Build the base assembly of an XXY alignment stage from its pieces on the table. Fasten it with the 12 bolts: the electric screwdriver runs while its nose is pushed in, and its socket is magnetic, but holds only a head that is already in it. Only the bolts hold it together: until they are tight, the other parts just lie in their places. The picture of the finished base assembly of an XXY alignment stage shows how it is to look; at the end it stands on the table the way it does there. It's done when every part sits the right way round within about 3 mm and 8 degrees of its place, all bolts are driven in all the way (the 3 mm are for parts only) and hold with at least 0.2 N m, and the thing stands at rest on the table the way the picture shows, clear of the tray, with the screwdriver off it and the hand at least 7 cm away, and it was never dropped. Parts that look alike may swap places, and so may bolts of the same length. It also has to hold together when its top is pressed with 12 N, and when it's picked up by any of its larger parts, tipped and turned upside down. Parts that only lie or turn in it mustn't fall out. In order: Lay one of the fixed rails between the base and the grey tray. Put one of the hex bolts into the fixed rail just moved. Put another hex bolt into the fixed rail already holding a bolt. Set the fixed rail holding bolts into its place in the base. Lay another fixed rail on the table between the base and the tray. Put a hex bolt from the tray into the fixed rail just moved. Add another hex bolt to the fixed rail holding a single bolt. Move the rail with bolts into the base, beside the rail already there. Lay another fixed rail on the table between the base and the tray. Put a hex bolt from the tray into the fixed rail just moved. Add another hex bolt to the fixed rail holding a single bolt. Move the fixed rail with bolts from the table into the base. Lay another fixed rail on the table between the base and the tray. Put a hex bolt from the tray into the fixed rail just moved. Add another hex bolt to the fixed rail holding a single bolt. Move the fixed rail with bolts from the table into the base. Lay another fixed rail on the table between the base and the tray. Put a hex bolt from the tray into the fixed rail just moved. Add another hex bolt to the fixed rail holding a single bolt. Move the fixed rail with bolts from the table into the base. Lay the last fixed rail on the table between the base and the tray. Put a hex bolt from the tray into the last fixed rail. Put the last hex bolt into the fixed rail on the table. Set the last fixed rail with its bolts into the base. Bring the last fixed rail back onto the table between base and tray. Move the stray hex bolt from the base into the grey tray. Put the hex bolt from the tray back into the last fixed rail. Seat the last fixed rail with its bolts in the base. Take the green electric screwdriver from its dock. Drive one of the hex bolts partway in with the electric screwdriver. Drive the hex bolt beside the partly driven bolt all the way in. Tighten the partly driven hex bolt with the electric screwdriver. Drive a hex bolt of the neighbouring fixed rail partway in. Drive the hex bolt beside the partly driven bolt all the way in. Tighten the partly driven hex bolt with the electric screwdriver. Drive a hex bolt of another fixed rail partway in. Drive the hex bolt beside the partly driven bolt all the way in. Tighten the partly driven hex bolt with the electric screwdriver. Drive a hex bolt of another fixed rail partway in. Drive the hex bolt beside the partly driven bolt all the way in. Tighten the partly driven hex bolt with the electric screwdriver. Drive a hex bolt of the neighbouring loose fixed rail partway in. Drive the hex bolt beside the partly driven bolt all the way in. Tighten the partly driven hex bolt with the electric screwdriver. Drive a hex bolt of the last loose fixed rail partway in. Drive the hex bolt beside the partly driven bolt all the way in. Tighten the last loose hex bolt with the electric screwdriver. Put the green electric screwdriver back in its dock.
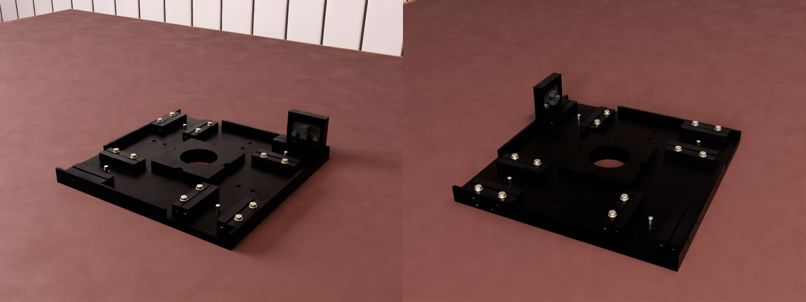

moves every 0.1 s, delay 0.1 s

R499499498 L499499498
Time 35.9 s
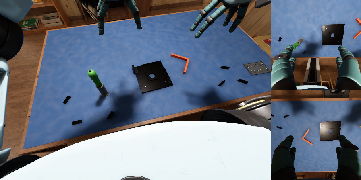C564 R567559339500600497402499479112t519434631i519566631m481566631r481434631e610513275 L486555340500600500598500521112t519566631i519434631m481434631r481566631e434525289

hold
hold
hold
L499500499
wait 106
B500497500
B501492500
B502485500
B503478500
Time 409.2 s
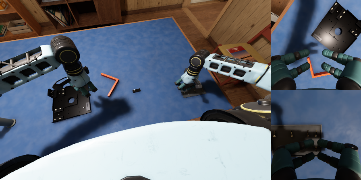C565 R574648321504597477402500481006t519489609i519511609m481511609r481489609e617564277 L438613301488598484420500560026t519521609i519479609m481479609r481521609e385561263

R500511497
R500509499
R500507499
R500505499
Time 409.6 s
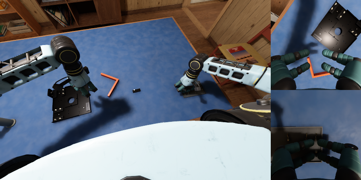C565 R574651320503597477402499482006t519489609i519511609m481510608r481489609e617565276 L438613301488598484420500560026t519521609i519479609m481479609r481521609e386561263

R500504499
R499503499
Rm500502502r500499501
Rt500503500i500496500m500499502r500502501
Rt500505500i500495500m500497502r500504501
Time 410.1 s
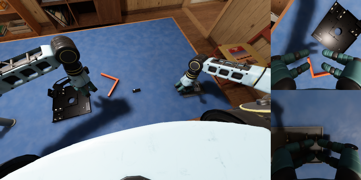C565 R574652320503597478402499482006t519489609i519511609m481509607r481490608e617565277 L438613302488598484420500560026t519521609i519479609m481479609r481521609e386561263

Rt500505500i500495500m500497502
Rt500505500i500496500m500497502r500503502
Rt500501500i500498499m500500501r500500501
Rt500502498i500496497m500498499r500502499
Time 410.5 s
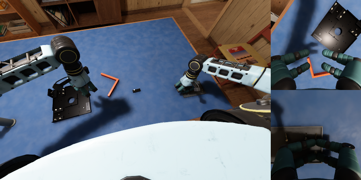C565 R574652320503597478402499482000t519494609i519507610m481506608r481494608e617565277 L438613302488598484420500560026t519521609i519479609m481479609r481521609e386561263

hold
Rt500503498i500495497m500497499r500503499
Rt500503498i500495497
hold
hold
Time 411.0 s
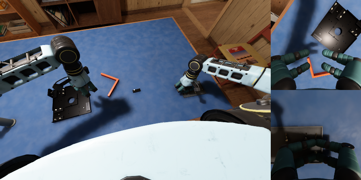C565 R574652320503597478402499482000t519494609i519506609m481505607r481495607e617565277 L438613302488598484420500560026t519521609i519479609m481479609r481521609e386561263

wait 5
R500501499
R500500499
R500498499
R500495499
R500491499
R499483499499502499500
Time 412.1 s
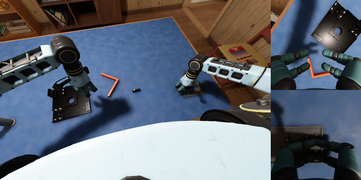C565 R574651320503597477402499482000t519494609i519506609m481505608r481495608e617565276 L439613302488598484420500560026t519521609i519479609m481479609r481521609e386561263

R497477499500505499500t500503498i500494496m500497498r500503498
R494473499500510500500t500504497m500496497r500504497
R490474499499517500500i500493495m500495497
R486478499499526500500t500505497m500495496r500505496
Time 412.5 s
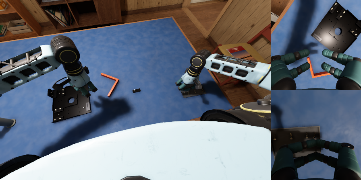C565 R573645320503597477401500488000t519494609i519506609m481505608r481495608e617562276 L438613301488598484420500560026t519521609i519479609m481479609r481521609e386561263

R482483500498533500500t500505497i500492495m500494496r500506496
R479490500498539500500t500505496i500492494m500494495r500506495
R475496501497541501500t500505496i500491493m500493495r500507495
R470499501496540502500m500493494r500507494
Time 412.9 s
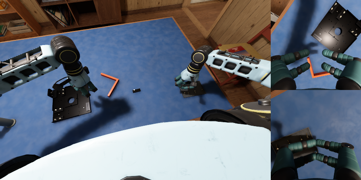C565 R566640321493597476404500528000t519495608i519505609m481504608r481495608e617562276 L438613301488598484420500560026t519521609i519479609m481479609r481521609e386561263

R465500501494538503500t500506496e493511509
R458500501492535506500i500491493
R453500501490533508500
R447499502488531511500t500505497i500492494m500494496r500506496
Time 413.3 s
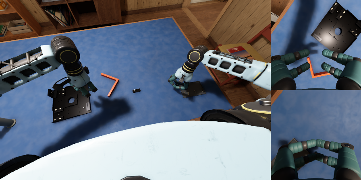C565 R556640322481595475419500559000t519495608i519505609m481504608r481495608e616565278 L438613301488598484420500560026t519521609i519479609m481479609r481521609e386561263

R443499503488530513500t500503498i500495496m500497498r500503498
R440499503488529514500t500502499i500496497m500498499r500502499
R439500502489528515500
R440500501491527516500
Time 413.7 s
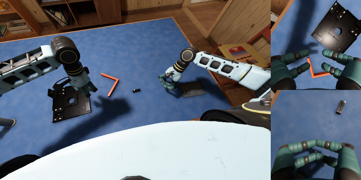C565 R536640324458587472445500584000t519494609i519506609m481504608r481495608e610573283 L438614301488598484420500560026t519521609i519479609m481479609r481521609e386561263

R444501501493526516500
R451501501495523515500
R460502501496520513500
R471501501497515510500
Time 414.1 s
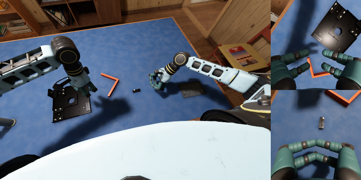C565 R522641324441578478466500594000t519494609i519506609m481504608r481495608e608578283 L439613301488598484420500560026t519521609i519479609m481479609r481521609e386561263

R481501500499510507500
R489500500500506504500
hold
hold
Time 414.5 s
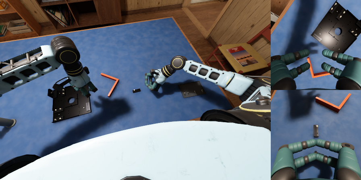C565 R515641325433573484477500597000t519494609i519506609m481504608r481495608e607581282 L439614301488598484420500560026t519521609i519479609m481479609r481521609e386561263

hold
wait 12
R497499498500500501500
R494499498499499503500
R486498497498499506500
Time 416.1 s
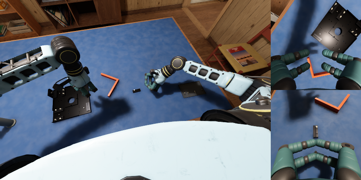C565 R514641325432572484477500597000t519494609i519506609m481504608r481495608e606581282 L439614301488598484420500560026t519521609i519479609m481479609r481521609e386561263

R476498496497498510500e490512504
R469498494497498514500
R465499493497498515500
R469503493497499515500
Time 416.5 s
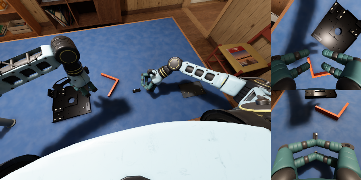C565 R506640324425563480475500597000t519494609i519506609m481504608r481495608e603586283 L438613301488598484420500560026t519521609i519479609m481479609r481521609e386561263

R475507494497499513500
R483509496497500510500
R489509497498500507500
R493507498
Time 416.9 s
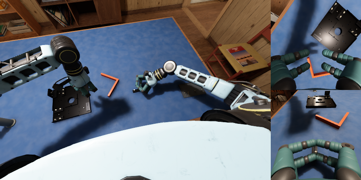C565 R499642322418552478474500597000t519494609i519506609m481504608r481495608e598591282 L439613301488598484420500560026t519521609i519479609m481479609r481521609e386561263

R496506498
R497505498
R498504498
R498504499
